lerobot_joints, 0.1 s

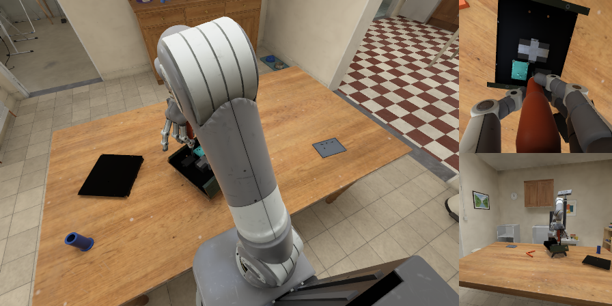R joints -23 20 -22 101 -10 76 -146, 560 55 209, -8 4 -100, -51 86 8, 18, tips 0 -24 175, 30 6 177, 0 18 177, -30 94 176. Torso joints 673. Base. Camera 9 125 775, 56 -26 -79, -42 -91 0
{"j1.pos": -23.0, "j2.pos": 20.4, "j3.pos": -22.3, "j4.pos": 101.3, "j5.pos": -10.1, "j6.pos": 76.1, "j7.pos": -146.0, "grip.pos": 12, "thumb_x.pos": 0.0, "thumb_y.pos": -23.7, "thumb_z.pos": 174.5, "index_x.pos": 30.3, "index_y.pos": 5.7, "index_z.pos": 177.4, "middle_x.pos": 0.0, "middle_y.pos": 17.7, "middle_z.pos": 177.3, "ring_x.pos": -30.3, "ring_y.pos": 94.1, "ring_z.pos": 175.9, "t1.pos": 673.0, "forward.pos": 0.0, "left.pos": 0.0, "turn_left.pos": 0.0}

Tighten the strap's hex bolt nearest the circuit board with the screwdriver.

{"j1.pos": -22.9, "j2.pos": 19.6, "j3.pos": -22.3, "j4.pos": 100.2, "j5.pos": -11.4, "j6.pos": 78.4, "j7.pos": -146.4, "grip.pos": 2, "thumb_x.pos": 0.0, "thumb_y.pos": -1.6, "thumb_z.pos": 165.4, "index_x.pos": 30.3, "index_y.pos": -4.1, "index_z.pos": 172.8, "middle_x.pos": 0.0, "middle_y.pos": -10.3, "middle_z.pos": 162.7, "ring_x.pos": -30.3, "ring_y.pos": 94.1, "ring_z.pos": 175.9, "t1.pos": 673.3, "forward.pos": 0.0, "left.pos": 0.0, "turn_left.pos": 0.0}
